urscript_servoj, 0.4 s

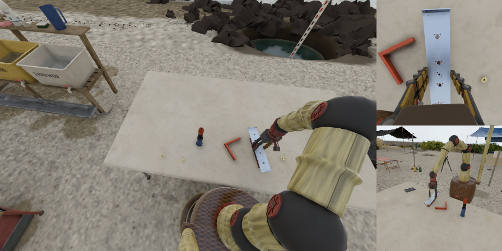R joints 24 9 51 89 0 30 -36, 486 -201 80, 0 0 -100, 20 -98 0, 61. Torso joints 229. Base. Camera 45 199 946, 52 8 -85, 16 -99 0
servoj([0.4157, 0.1542, 0.8969, 1.5615, 0.0011, 0.5238, -0.6211])
rq_move(136)
set_torso([0.229])
set_base([0.000, 0.000, 0.0000])

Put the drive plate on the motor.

servoj([0.4381, 0.1907, 0.9105, 1.5408, -0.0095, 0.4931, -0.6341])
rq_move(149)
set_base([0.000, 0.000, -0.0001])
